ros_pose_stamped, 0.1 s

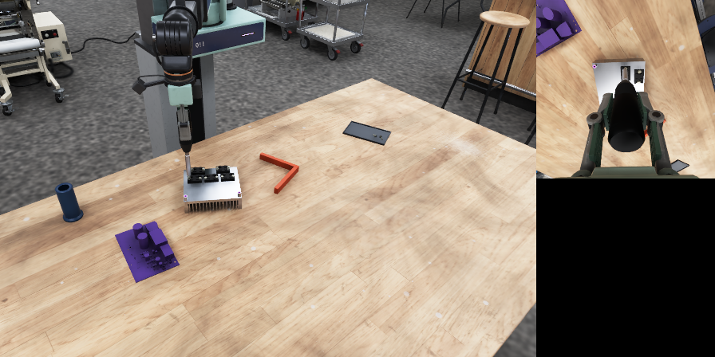R 557 -361 201, 0 2 -100, -87 49 1, 33. Base. Camera 1345 -762 723, -60 52 -61, 63 78 4
pose: {position: {x: 0.5571, y: -0.3612, z: 0.2014}, orientation: {x: -0.505, y: 0.863, z: 0.007, w: 0.004}}
gripper: {position: 0.0333}
base: {forward: 0.0000, left: 0.0000, turn_left: 0.000}

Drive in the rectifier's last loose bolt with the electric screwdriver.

pose: {position: {x: 0.5561, y: -0.3618, z: 0.2013}, orientation: {x: -0.505, y: 0.863, z: 0.006, w: 0.004}}
gripper: {position: 0.0146}
